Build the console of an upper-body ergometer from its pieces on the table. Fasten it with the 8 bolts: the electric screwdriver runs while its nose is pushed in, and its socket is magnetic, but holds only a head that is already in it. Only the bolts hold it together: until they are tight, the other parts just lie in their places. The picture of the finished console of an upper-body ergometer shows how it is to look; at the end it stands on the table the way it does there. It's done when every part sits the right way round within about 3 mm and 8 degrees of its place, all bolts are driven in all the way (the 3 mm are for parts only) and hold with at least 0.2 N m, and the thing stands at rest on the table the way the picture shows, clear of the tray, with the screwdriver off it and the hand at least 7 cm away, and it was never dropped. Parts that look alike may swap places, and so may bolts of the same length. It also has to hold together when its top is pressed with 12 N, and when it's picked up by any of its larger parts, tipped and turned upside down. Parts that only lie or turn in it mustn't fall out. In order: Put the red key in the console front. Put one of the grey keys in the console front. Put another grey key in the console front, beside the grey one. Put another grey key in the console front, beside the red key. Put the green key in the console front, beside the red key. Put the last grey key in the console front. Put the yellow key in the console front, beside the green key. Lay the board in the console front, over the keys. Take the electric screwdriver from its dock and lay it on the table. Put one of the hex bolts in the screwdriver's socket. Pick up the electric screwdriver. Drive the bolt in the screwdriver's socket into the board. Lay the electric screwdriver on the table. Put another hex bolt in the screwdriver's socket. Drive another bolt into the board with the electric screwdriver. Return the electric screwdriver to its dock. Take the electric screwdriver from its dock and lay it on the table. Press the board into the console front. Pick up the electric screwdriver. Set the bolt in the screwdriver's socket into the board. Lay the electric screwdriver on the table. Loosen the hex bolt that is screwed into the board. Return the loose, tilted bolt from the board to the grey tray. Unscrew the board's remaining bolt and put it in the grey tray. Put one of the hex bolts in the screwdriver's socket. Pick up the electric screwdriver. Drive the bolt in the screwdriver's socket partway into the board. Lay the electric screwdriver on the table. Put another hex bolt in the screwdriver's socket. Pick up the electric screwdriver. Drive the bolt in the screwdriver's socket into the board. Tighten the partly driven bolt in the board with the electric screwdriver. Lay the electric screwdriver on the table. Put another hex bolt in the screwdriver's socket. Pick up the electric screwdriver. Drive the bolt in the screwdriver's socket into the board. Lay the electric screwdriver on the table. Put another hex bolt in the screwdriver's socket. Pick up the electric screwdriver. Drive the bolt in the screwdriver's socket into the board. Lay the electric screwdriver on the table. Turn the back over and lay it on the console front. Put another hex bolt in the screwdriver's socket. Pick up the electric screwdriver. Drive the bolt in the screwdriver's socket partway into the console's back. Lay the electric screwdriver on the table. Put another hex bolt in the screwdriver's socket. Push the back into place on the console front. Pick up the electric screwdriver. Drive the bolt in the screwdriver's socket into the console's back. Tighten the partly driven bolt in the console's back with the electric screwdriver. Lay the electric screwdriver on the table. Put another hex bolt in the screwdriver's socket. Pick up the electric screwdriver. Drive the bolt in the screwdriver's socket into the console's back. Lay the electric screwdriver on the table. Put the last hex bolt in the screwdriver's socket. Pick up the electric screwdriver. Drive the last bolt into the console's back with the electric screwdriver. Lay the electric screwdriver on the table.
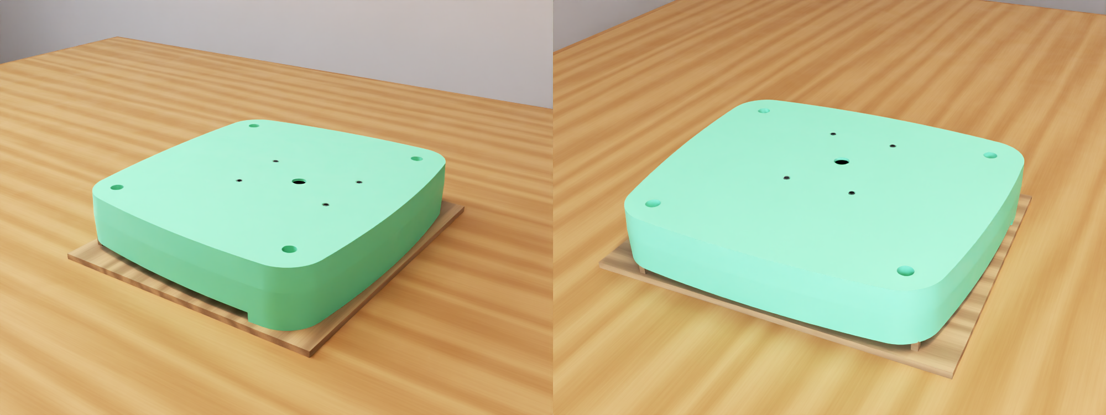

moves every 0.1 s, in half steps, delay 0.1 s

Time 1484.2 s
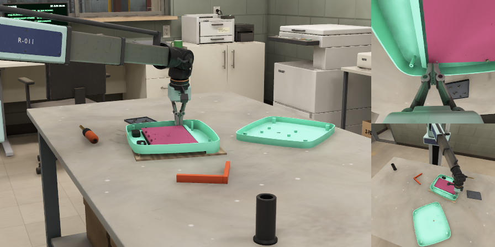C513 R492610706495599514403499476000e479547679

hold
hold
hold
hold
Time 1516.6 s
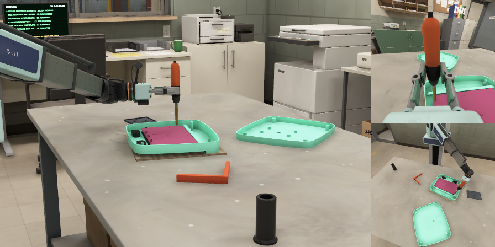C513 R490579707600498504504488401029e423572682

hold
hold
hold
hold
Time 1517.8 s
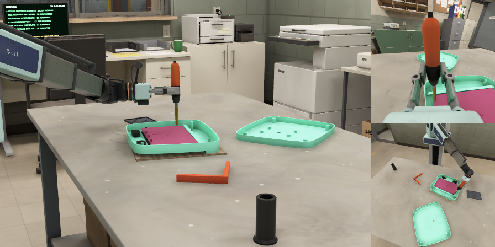C513 R490579707600498504504488401029e423572682

hold
hold
hold
hold
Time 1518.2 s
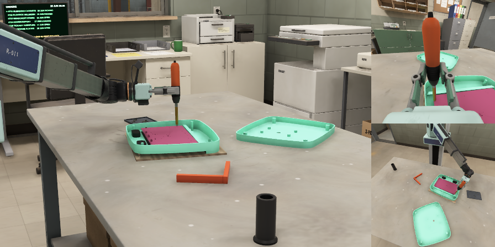C513 R490579707600498504504488401029e423572682

hold
hold
hold
hold
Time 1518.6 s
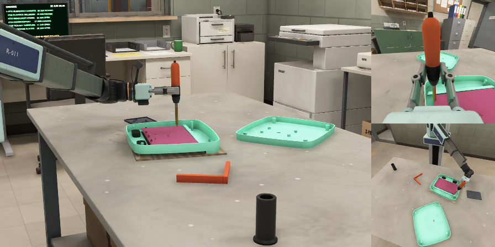C513 R490579707600498504504488401029e423572682

hold
hold
hold
hold
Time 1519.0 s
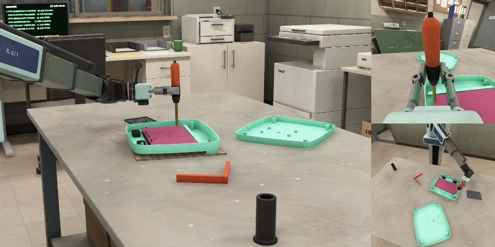C513 R490579707600498504504488401029e423572682

hold
hold
hold
R499502498
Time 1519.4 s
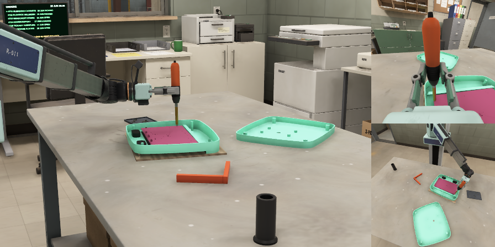C513 R490579707600498504504488401029e423572682

R499504498
R499506498
hold
hold
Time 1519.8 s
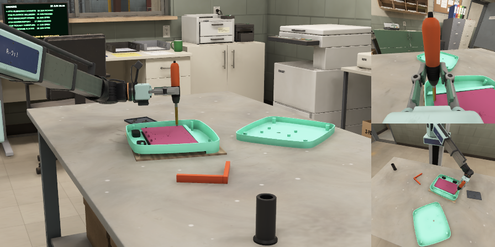C513 R490579707600498504504488401029e423573681

hold
hold
R500506500
hold
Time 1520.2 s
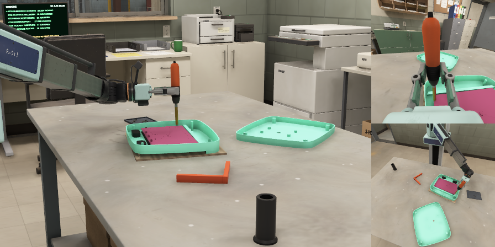C513 R490579707600498504504488401029e423573681

hold
hold
hold
R502506499
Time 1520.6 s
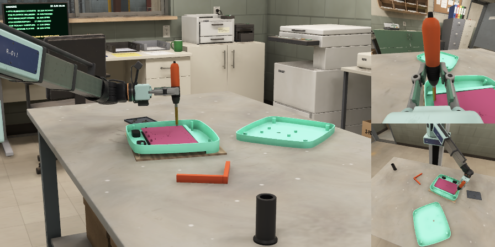C513 R490579707600497504504488401029e423573681

hold
hold
R500506500
hold
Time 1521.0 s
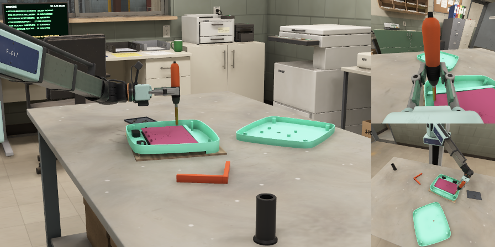C513 R490580707600498504504488401029e423573681

hold
hold
hold
hold
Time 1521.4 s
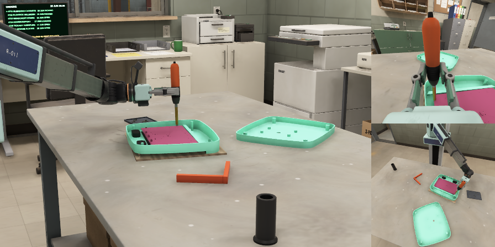C513 R490580707600497504504488401029e423573682

hold
hold
hold
hold
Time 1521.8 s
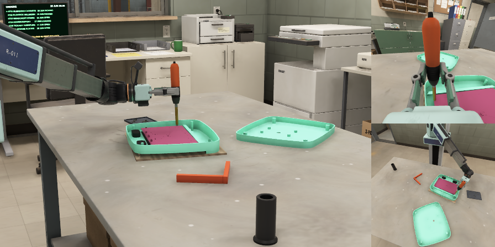C513 R490580707600497505504488401029e423573682

hold
hold
hold
hold
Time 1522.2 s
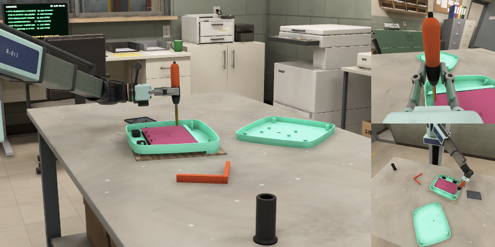C513 R490580707600497505504488401029e423573682

hold
hold
hold
hold
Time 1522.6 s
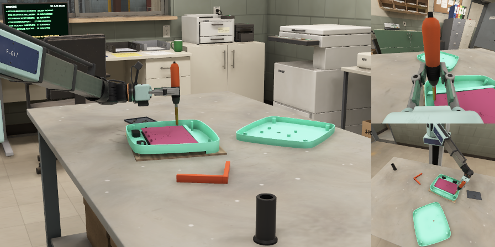C513 R490580707600497505504488401029e423573681

hold
hold
hold
hold
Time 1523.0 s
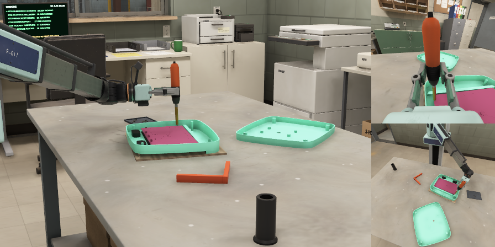C513 R490580707600497505504488401029e423573681

hold
hold
hold
hold
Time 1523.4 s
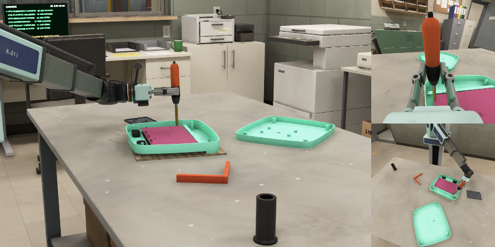C513 R490580707600497504504488401029e423573682

hold
hold
hold
hold
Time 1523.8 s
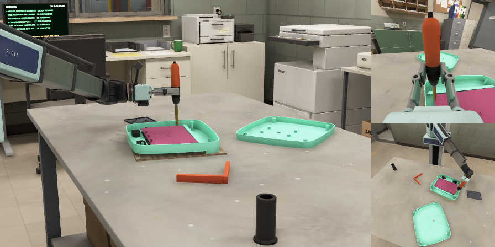C513 R490580707600498504504488401029e423573682

hold
hold
hold
hold
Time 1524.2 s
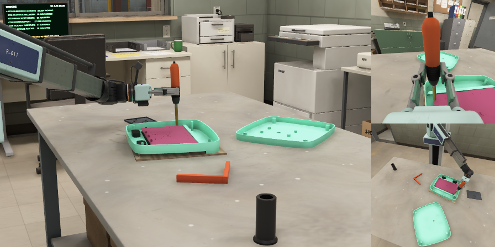C513 R490580707600497504504488401029e423573682

hold
hold
hold
hold
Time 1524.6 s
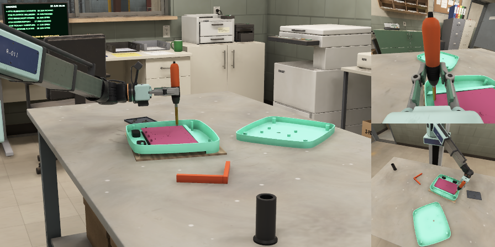C513 R490580707600497504504488401029e423573682

hold
hold
hold
hold
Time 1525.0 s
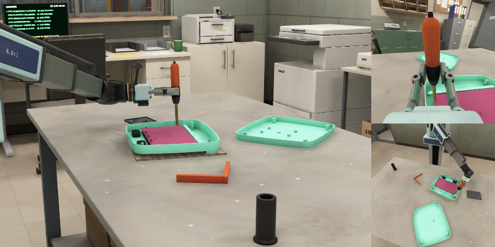C513 R490580707600497505504488401029e423573681

hold
hold
hold
hold
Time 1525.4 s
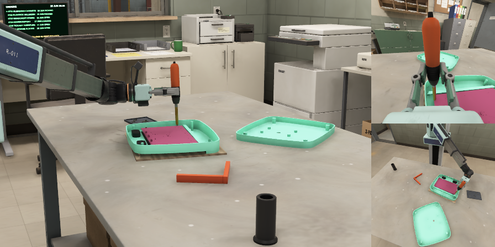C513 R490580707600497505504488401029e423573681

hold
hold
hold
hold
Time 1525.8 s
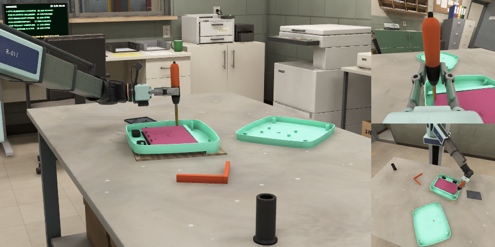C513 R490580707600497504504488401029e423573682

hold
hold
hold
hold
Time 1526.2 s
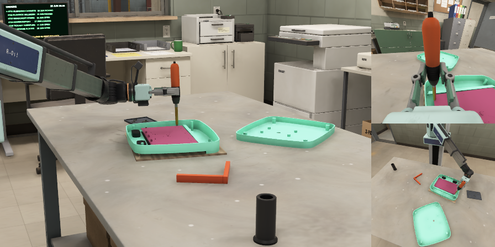C513 R490580707600498504504488401029e423573681

hold
hold
hold
hold
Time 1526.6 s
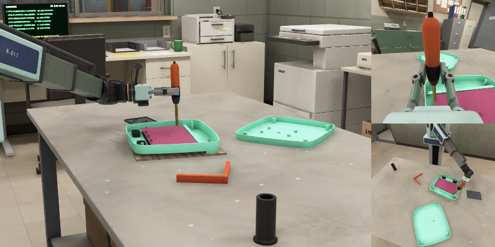C513 R490580707600497504504488401029e423573682

hold
hold
R501506497
hold
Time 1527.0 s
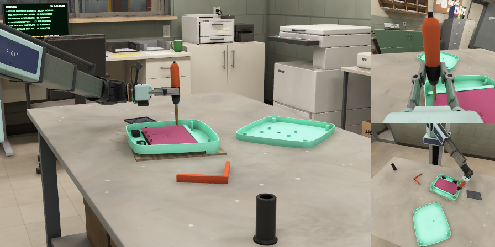C513 R490580707600497504504488401029e423573682

hold
hold
hold
hold
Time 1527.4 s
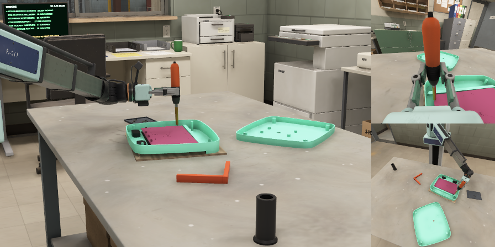C513 R490580707600498505504489401029e423573681

hold
hold
hold
hold
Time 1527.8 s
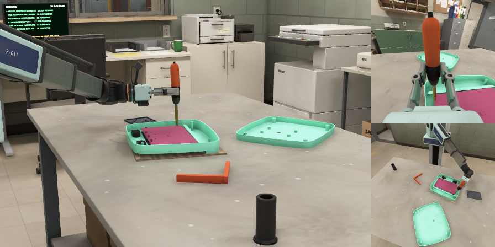C513 R490580707600497504504488401029e423573681

hold
hold
hold
hold
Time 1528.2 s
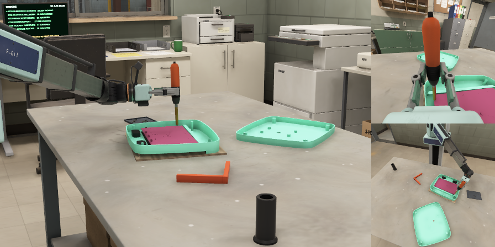C513 R490580707600498504504488401029e423573681

hold
hold
hold
hold
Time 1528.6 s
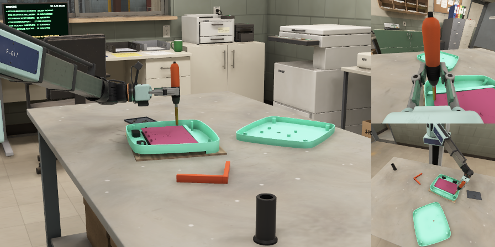C513 R490580707600497504504488401029e423573681

hold
hold
hold
hold
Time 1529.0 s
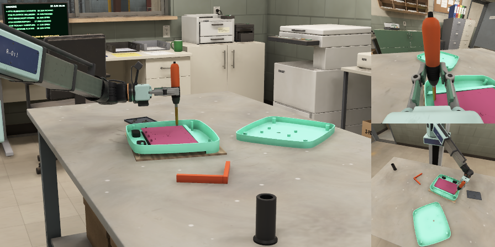C513 R490580707600497505504489401029e423573681

hold
hold
hold
hold
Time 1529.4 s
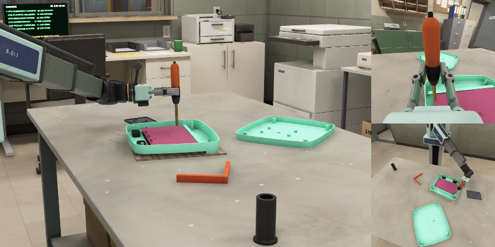C513 R490580707600497504504488401029e423573681

hold
hold
hold
hold
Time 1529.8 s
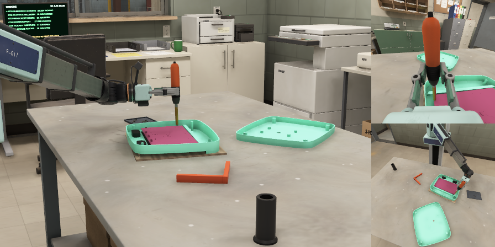C513 R490580707600497504504488401029e423573681

hold
hold
hold
hold
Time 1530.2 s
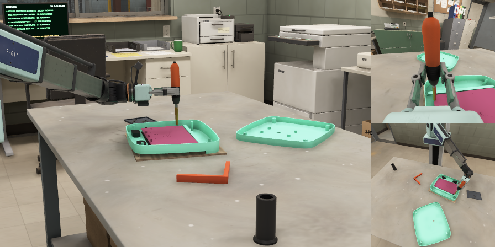C513 R490580707600497504504488401029e423573681

hold
hold
hold
hold
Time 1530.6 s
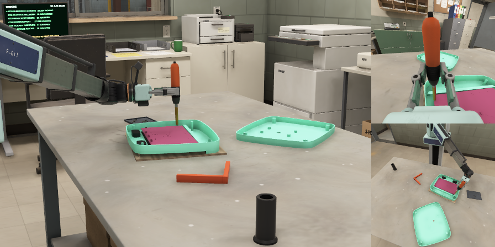C513 R490580707600497505504488401029e423573681

R499506498
hold
hold
hold
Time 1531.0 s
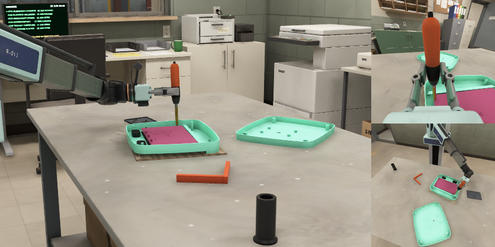C513 R490580707600497504504488401029e423573681

hold
R501508497
hold
hold
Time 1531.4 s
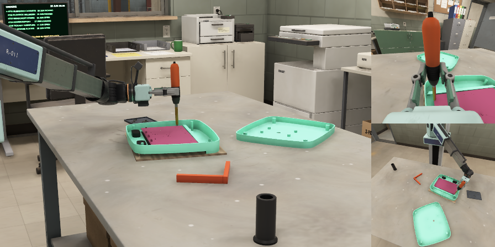C513 R490580707600497505504489401029e423573681

hold
hold
hold
hold
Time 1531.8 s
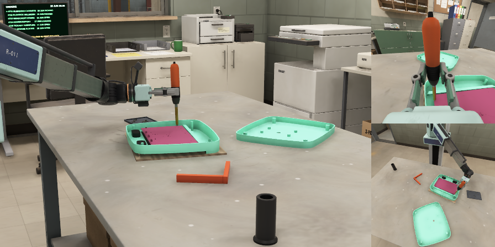C513 R490580707600497504504488401029e423574681

hold
hold
hold
hold
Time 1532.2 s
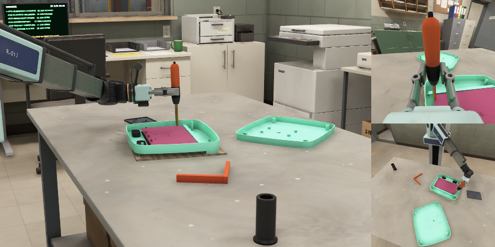C513 R490580707600497505504489401029e423574681

hold
hold
hold
hold
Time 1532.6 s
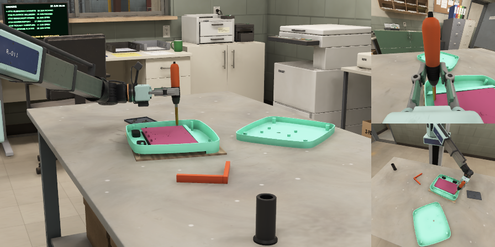C513 R490580707600497505504489401029e423574681

hold
hold
hold
hold
